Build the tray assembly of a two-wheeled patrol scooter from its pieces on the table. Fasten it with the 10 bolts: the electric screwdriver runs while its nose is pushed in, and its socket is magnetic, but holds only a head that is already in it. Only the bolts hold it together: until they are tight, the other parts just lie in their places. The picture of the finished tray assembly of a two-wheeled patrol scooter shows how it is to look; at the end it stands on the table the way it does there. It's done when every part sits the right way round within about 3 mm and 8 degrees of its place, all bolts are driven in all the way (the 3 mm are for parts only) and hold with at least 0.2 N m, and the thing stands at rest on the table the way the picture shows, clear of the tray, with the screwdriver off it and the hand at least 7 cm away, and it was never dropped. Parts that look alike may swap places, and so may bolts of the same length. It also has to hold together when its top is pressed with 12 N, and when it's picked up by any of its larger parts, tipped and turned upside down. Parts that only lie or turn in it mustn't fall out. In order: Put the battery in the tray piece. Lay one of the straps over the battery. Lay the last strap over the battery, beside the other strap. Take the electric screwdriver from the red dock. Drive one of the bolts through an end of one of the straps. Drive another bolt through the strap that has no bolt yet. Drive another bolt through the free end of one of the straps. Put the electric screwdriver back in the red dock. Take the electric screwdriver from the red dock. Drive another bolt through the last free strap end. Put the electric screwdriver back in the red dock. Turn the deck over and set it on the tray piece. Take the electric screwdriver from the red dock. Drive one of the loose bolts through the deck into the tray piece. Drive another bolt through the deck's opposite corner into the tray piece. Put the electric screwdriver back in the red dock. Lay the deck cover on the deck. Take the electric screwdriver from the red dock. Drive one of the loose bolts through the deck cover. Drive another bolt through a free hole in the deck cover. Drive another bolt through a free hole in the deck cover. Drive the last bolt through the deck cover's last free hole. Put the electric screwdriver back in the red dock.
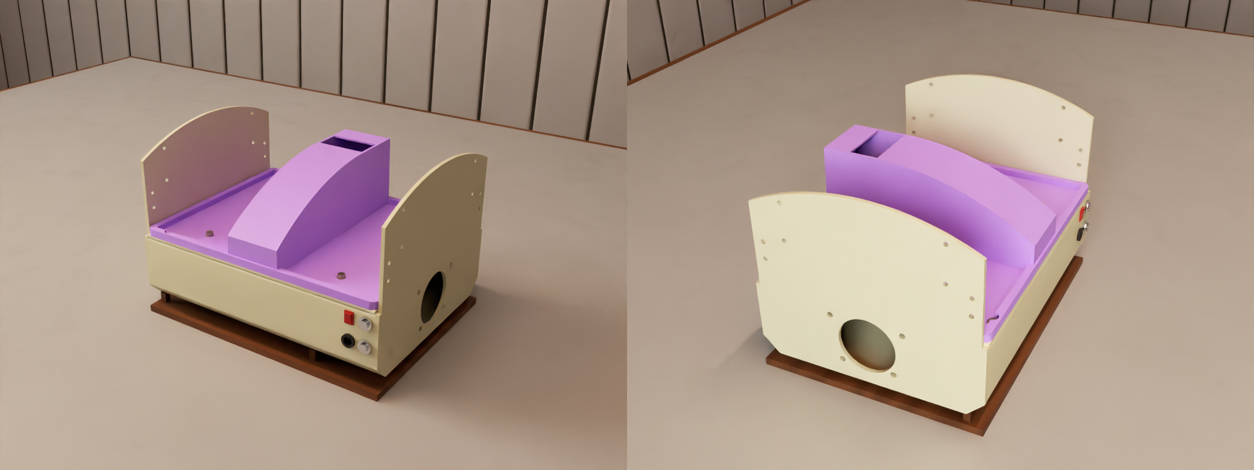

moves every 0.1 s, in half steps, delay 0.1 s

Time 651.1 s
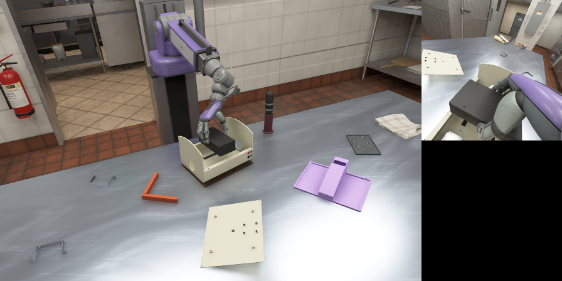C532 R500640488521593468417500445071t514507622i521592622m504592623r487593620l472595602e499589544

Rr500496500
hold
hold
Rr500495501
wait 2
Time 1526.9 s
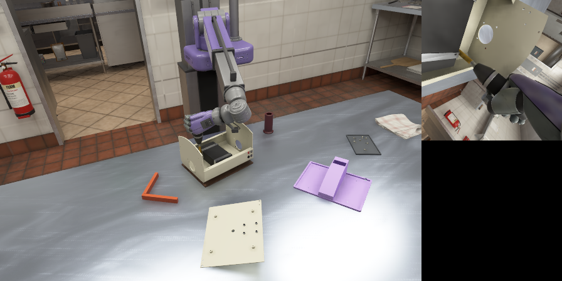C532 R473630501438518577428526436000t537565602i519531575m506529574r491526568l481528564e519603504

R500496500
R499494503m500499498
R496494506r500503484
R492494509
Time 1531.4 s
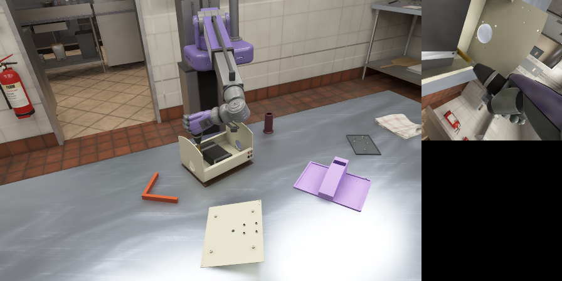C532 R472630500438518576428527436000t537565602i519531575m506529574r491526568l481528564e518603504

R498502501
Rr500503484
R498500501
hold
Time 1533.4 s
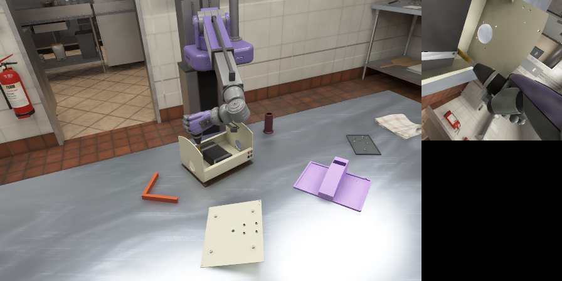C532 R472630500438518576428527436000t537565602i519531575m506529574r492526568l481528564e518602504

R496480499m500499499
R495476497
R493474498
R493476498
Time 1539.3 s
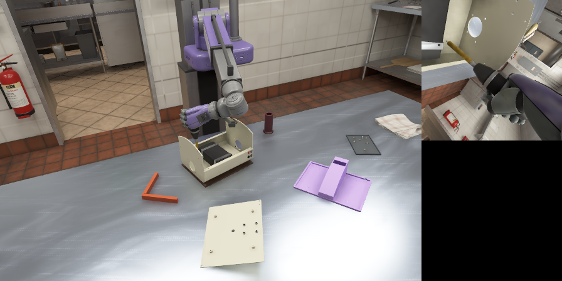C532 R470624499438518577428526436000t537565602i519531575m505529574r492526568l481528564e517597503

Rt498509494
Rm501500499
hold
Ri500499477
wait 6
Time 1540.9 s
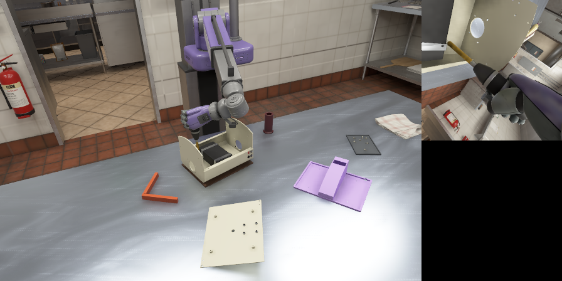C532 R471625500438518577428526436000t537565602i519531575m505529574r492526568l481528564e517599504

R504506505
R504506507
R504506507m501501499
R504508505
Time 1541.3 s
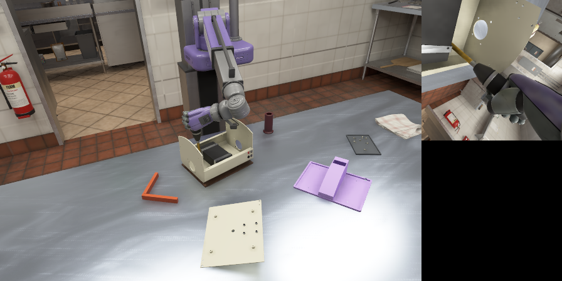C532 R472627501438518577428526436000t537565602i519531575m505529574r492526568l481528564e518600504

R503508503
R501508502t496510494
R499506503r500503484
R499506503m500500499
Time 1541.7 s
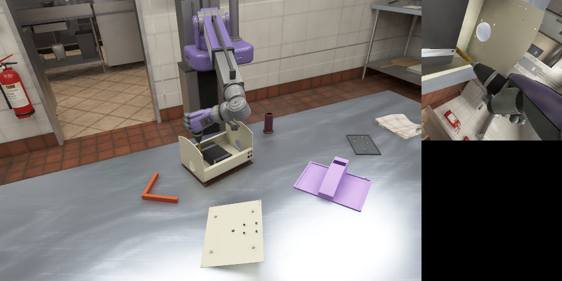C532 R472629501438518577428526436000t536565602i519531575m506529574r492526568l481528564e519602505

R498504501
R499498503
R499496503m500499498
Ri501499477
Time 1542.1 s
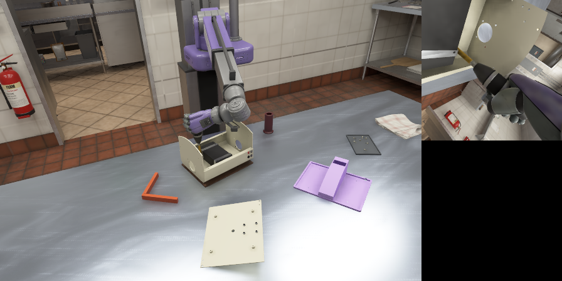C532 R472630501438518577428526436000t536565602i519531575m506529574r492526568l481528564e518602505

R500496500
hold
Rt497510494
hold
hold
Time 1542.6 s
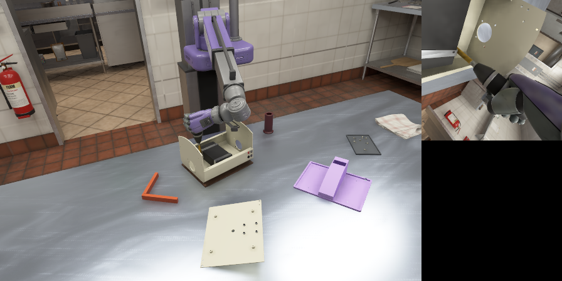C532 R472629501438518577428526436000t536565602i519531575m506529574r492526568l481528564e519602504

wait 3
R501498504t498510493
hold
R499500504
Rm499500499
R497500503
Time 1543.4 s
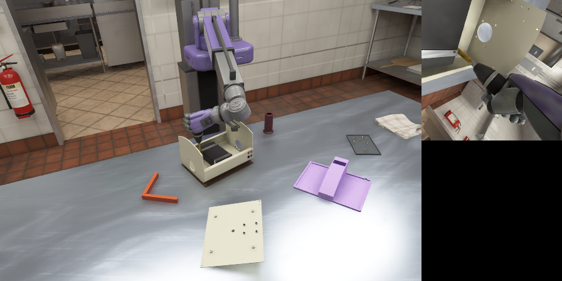C532 R473629502438519577428526436000t537565602i519531575m505529574r492526568l481528564e519602505

hold
R496498501m500500499
hold
R497498499
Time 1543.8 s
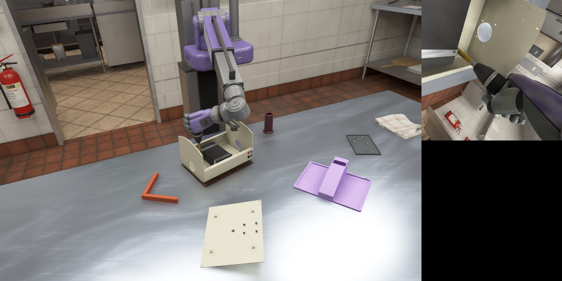C532 R472630502438519576428526436000t537565602i519531575m505529574r492526568l481528564e518602505

R499498498
R499498498
R500498500m501500499
R502498499
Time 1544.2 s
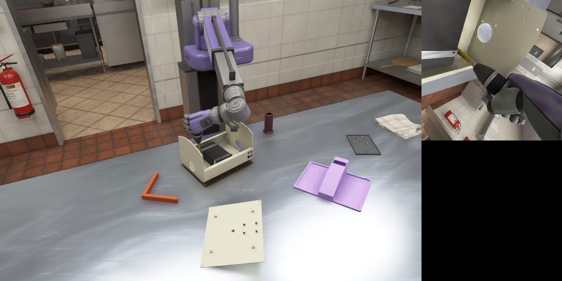C532 R472630501438518577428526436000t537565602i519531575m505529574r492526568l481528564e518602504

R503498501
R503498503
R501500504
hold
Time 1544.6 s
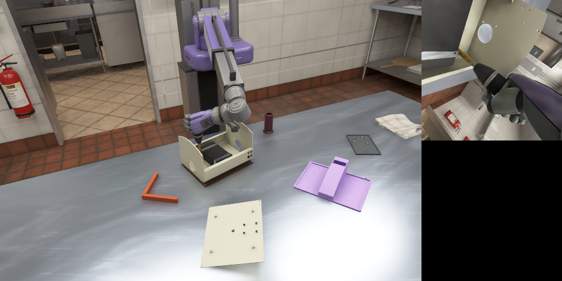C532 R473630501438518577428526436000t537565602i519531575m506529574r492526568l481528564e519603504

R499498503t497510494
R497498503r499503484
hold
Ri500499477
R498498501
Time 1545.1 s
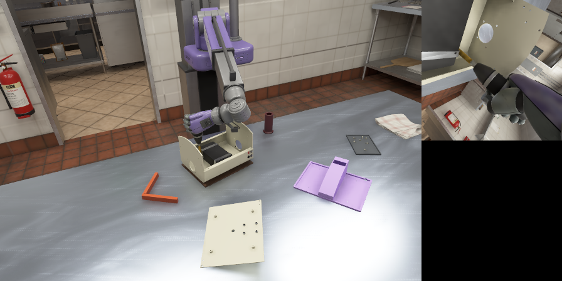C532 R472630501438518577428526436000t537565602i519531575m506529574r491526568l481528564e519603505

R498500501
Rm499500499
Rt496510494r500503485
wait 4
Rm501500498
hold
hold
R500498500
R499498496
R500498494
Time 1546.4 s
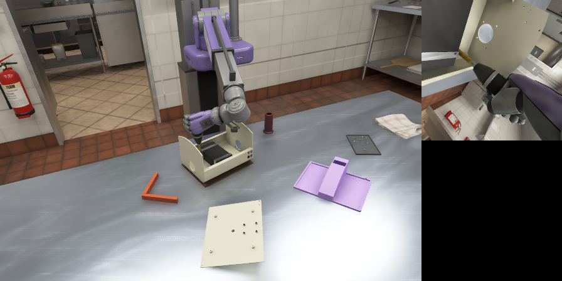C532 R472631501438519577428526436000t536565602i519531575m506529574r492526568l481528564e518603505

R501498497m500500499
Ri501499477
R501500504t498510493
hold
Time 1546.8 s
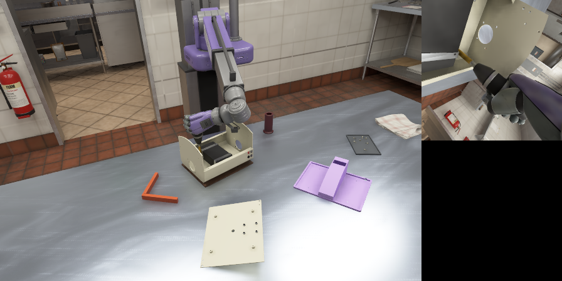C532 R473630501438518577428526436000t536565602i519531575m506529574r492526568l481528564e519603504

R499498504
R497498505
R497498505
R497498503
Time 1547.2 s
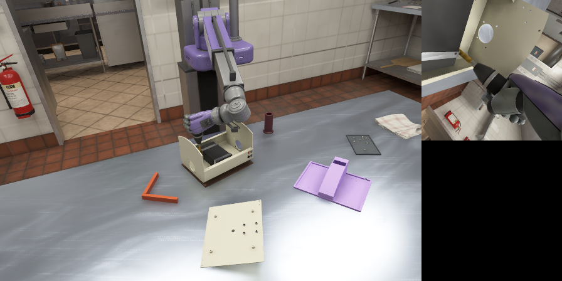C532 R472631501438519577428526436000t537565602i519531575m506529574r492526568l481528564e519603505

R494498502
R494498500
R496498499
R497498497
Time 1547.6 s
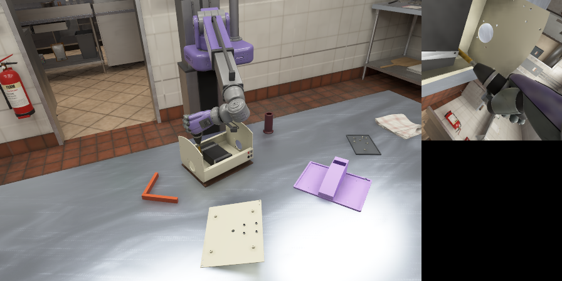C532 R472631501438519576428526436000t537565602i519531575m506529574r492526569l481528564e518603505

R499498496
R501498497
R503498497
R502498499
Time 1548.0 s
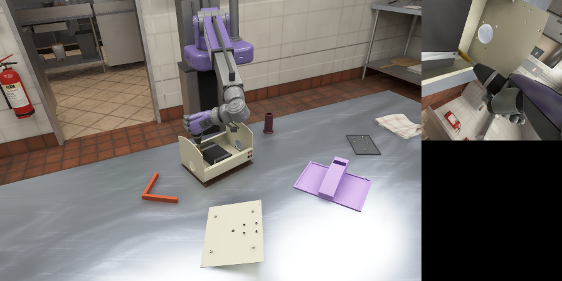C532 R472630501438518576428527436000t537565602i519531575m506529574r492526568l481528564e518603504

R501500502
R499500504
hold
R499498503
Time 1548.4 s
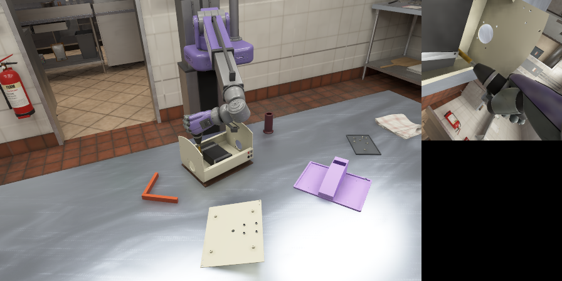C532 R472631501438519576428526436000t537565602i519531575m506529574r492526569l481528564e518603504

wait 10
Rt497510494
R500500500m499499498
R499502503
R499502503
Rr499502484
R498502501
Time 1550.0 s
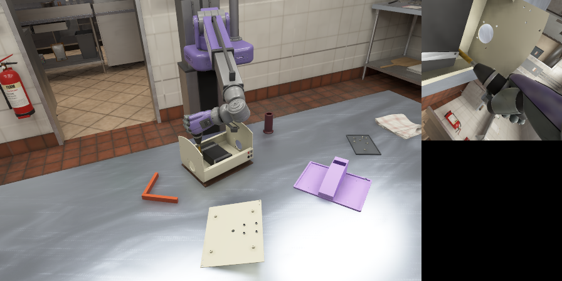C532 R472631501438519576428526436000t537565602i519531575m505528574r491526568l481528564e518603505

Rm501500499
hold
Rr500503484
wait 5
Rm500501499
R498502501
hold
hold
R501502502i500499477
hold
R498504501t496510494
Rm500500498
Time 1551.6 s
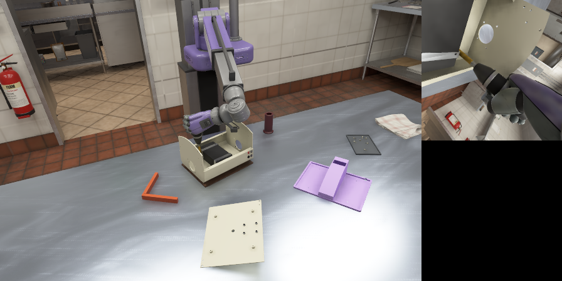C532 R472631501438520576428526435000t536565602i519531575m506529574r492526568l481528564e518603505

R498502501
hold
Rm500499499
R500504500
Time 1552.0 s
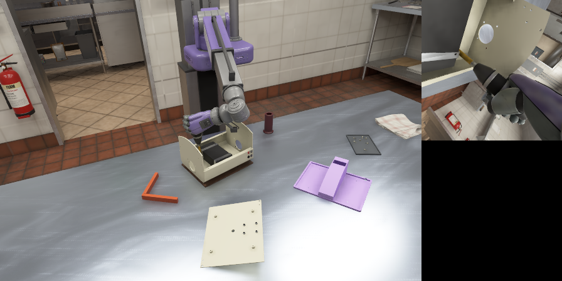C532 R472631501438520576428526435000t536565602i519531575m505529574r492526568l481528564e518603505

hold
hold
Ri501499477r500503484
Rm500500498
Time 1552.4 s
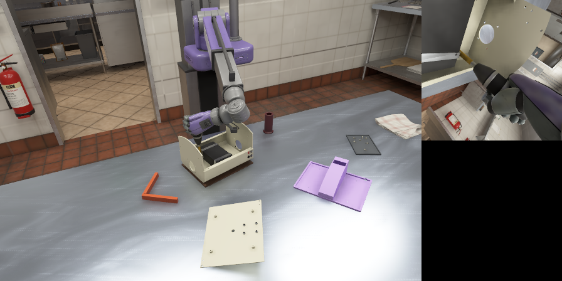C532 R472632501438519576428526435000t536565602i519531575m505529574r492526568l481528564e518604505

Rt498510494
R498502501
hold
hold
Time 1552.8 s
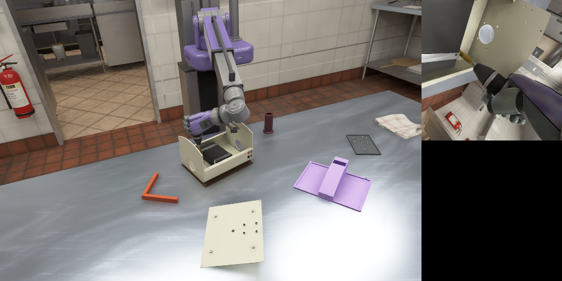C532 R472632501438520576428526435000t536565603i519531575m505529574r492526568l481528564e518604505

R500502500
hold
hold
Rt497510493
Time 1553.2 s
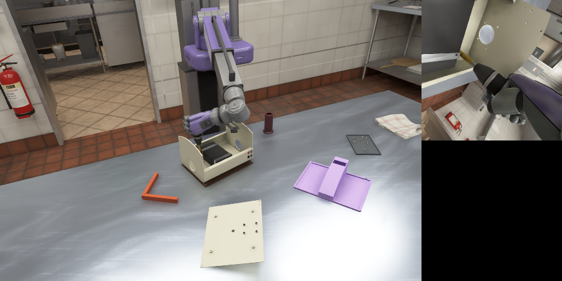C532 R472632501438520576428526435000t537565603i519531575m505529574r492526568l481528564e518604505

hold
Ri501499477
hold
Rm501500499
hold
R498504501
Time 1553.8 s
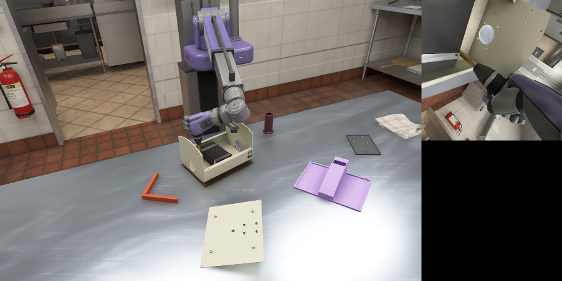C532 R472632501438520576428526435000t536565602i519531575m506529574r492526568l481528564e518604505

Rt498510494
hold
hold
R498502501m500500499
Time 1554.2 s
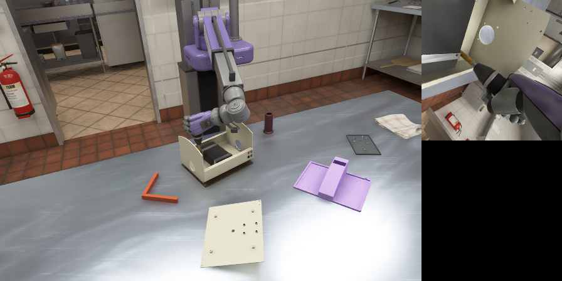C532 R472632501438520576429525435000t537565602i519531575m506529574r492526568l481528564e518604505

hold
Rm499500499
R498504501
hold
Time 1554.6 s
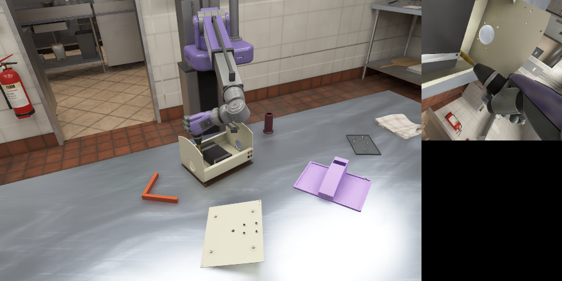C532 R472632501438520576428526435000t537565602i519531575m505529574r492526568l481528564e518604505

hold
hold
hold
hold
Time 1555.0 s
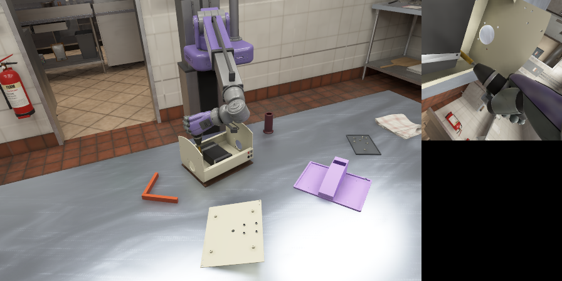C532 R472632501438520576428526435000t537565602i519531575m505529574r492526568l481528564e518604505

hold
hold
Rt497510493
Rm501500498
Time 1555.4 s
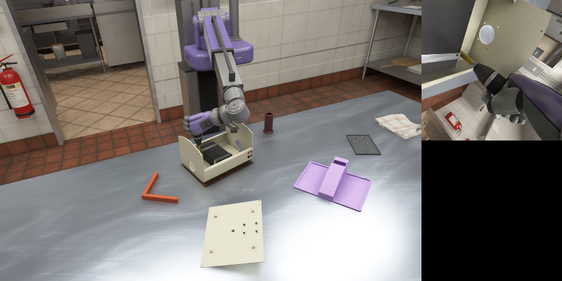C532 R472632501438520576428526435000t537565602i519531575m505529574r492526568l481528564e518604505

hold
hold
hold
Rr501503484
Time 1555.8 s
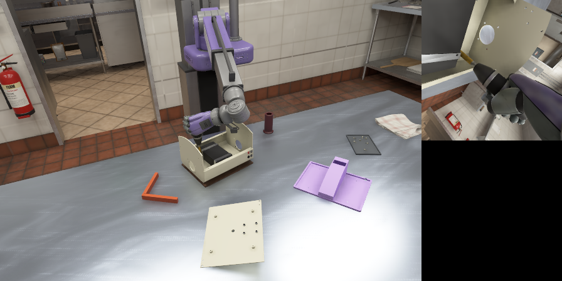C532 R472632501438520576428526435000t537565602i519531575m506529574r492526568l481528564e518604505

hold
hold
hold
Rm500500499r500503484
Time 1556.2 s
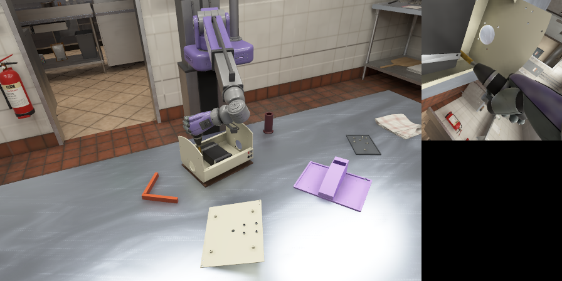C532 R472632501438520576428526435000t537565602i519531575m506529574r492526568l481528564e518604505

hold
hold
R498504501m499500499
hold
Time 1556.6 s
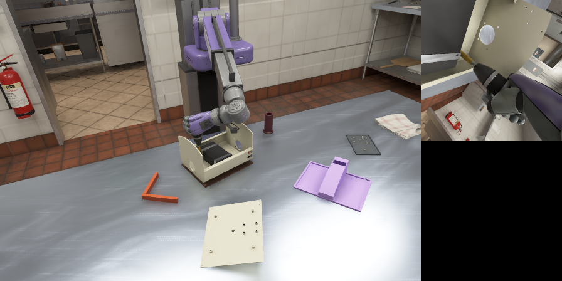C532 R472632501438520576428526435000t537565602i519531575m506529574r492526568l481528564e518604505

hold
hold
Rr499503484
hold
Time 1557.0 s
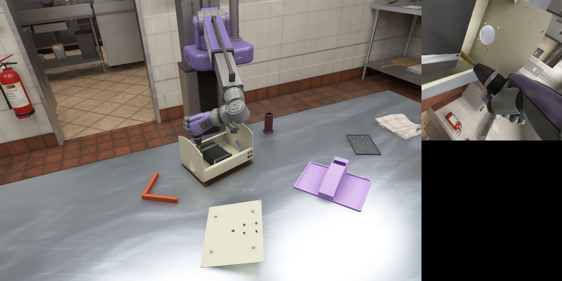C532 R472632501438520576428526435000t537565602i519531575m505529574r492526568l481528564e518604505

Rt497510494
Rm501500498
R500504500
hold
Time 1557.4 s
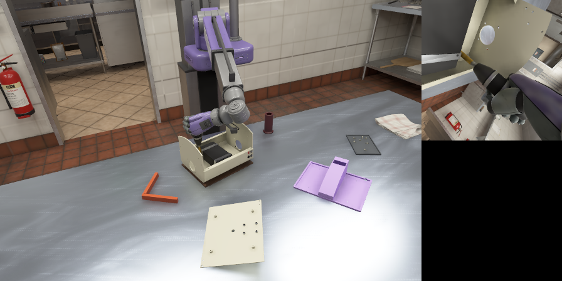C532 R472632501438520576428526435000t537565602i519531575m506529574r491526568l481528564e518604505

hold
R498502501
hold
R498504501
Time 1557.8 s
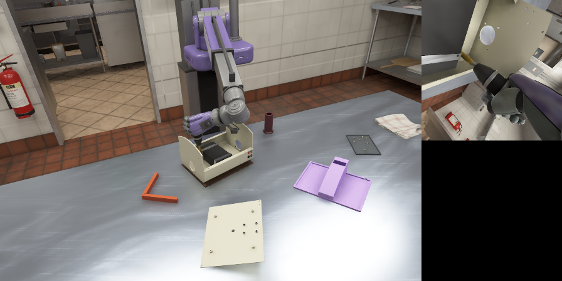C532 R472632501438520576428526435000t537565602i519531575m506529574r491526568l481528564e518604505

Rr500503484
hold
hold
hold
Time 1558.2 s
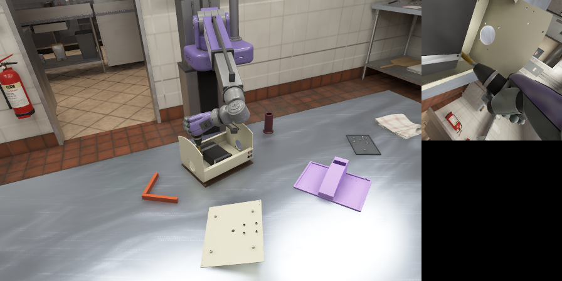C532 R472633501438520576428526435000t537565602i519531575m506529574r492526568l481528564e518604505

Rm500499499
hold
hold
hold
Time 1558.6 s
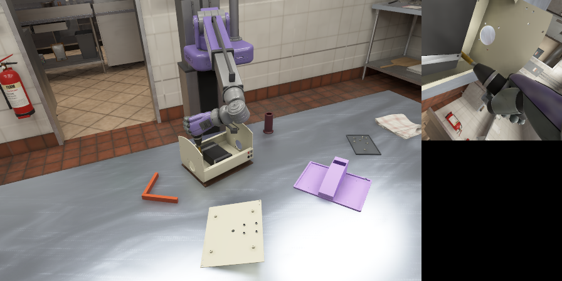C532 R472633501438520576428526435000t537565602i519531575m506528574r492526568l481528564e518604505

hold
hold
hold
Rm500500498
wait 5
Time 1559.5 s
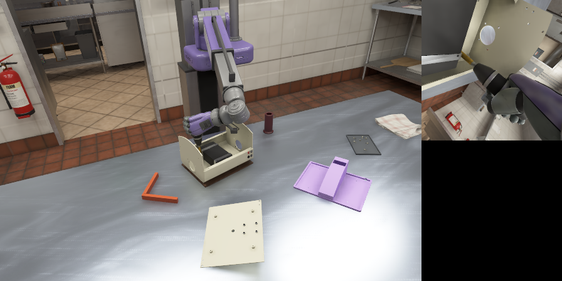C532 R472633501438520576428526435000t537565602i519531575m506529574r492526568l481528564e518604505

Rm500501499
hold
hold
hold
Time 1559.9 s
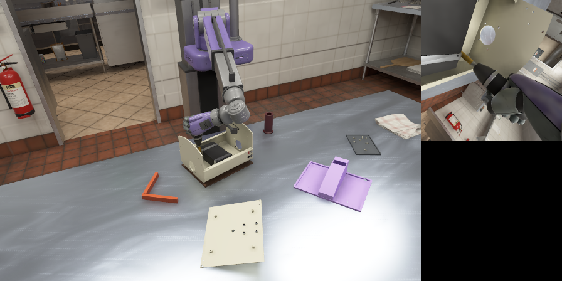C532 R472633501438520576428526435000t537565602i519531575m506529574r492526568l481528564e518604505

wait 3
Rm500500498
hold
R498502501
R498498501
R500496500m500499499
R500490500r501502484
R498484501
R496478499
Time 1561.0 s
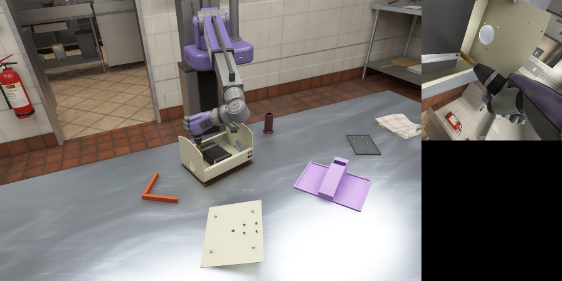C532 R472632501438520576428526435000t537565602i519531575m506529574r492526568l481528564e518604505

R493474498i500499477
R490472495
R490470495r500502483
R490466495
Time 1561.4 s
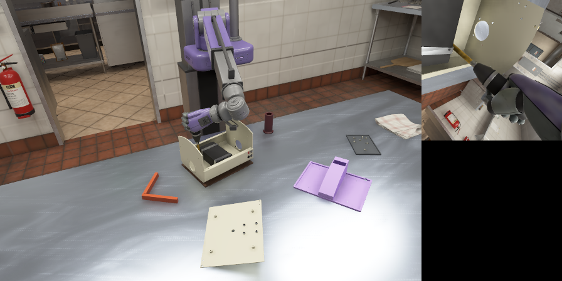C532 R471627500438518577428526436000t537565602i519531575m506529574r492526569l481528564e517600504

R493460498
R496454499
R496450501m500500498
R498448501r499503484
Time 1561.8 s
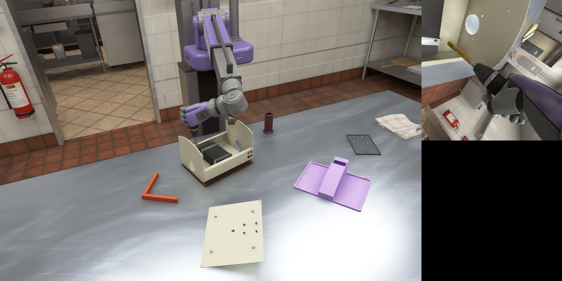C532 R470619500438518577428526436000t537565602i519531575m506528574r492526568l481528564e516592503

R501448502
R504452505500498500500
R509454508500496500500
R518460509498494501500
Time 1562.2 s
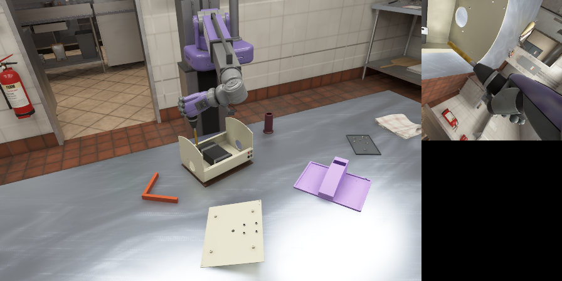C532 R470609500438518576428526435000t537565602i519531575m505529574r492526568l481528564e517584505

R527462512498492501500
R534466514500490500500m500501499
R539466516500488500500
R546466518497484499500i501499477
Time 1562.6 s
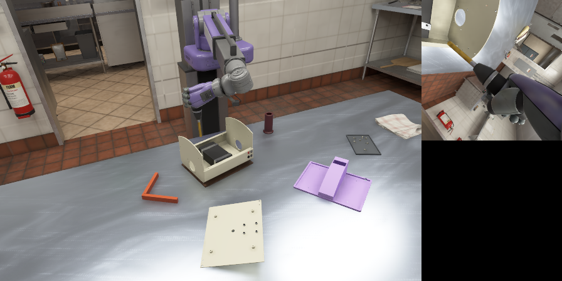C532 R476602502433518572432525431000t537565602i519531575m505529574r492526568l481528564e523578510

R554462522497482499500
R566454526498480501500
R573448528500478500500
R578446531500474500500m500500498r500503484
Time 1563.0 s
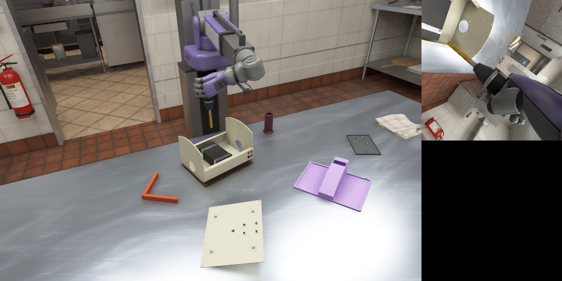C532 R487594505424518562442525422000t537565602i519531575m505529574r492526568l481528564e535571521

R578448531498474501500
R577456529498476501500
R577468529500476500500
R579484528499476498500m500499499
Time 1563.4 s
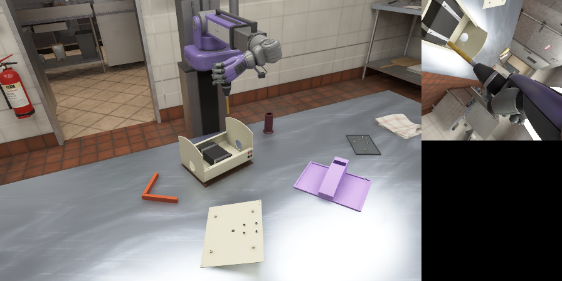C532 R503585510414518547457524413000t537565602i519531575m505529574r492526568l481528564e549564535

R582496529497476499500
R586508528498474501500
R591516530500472500500
R597522530500470500500
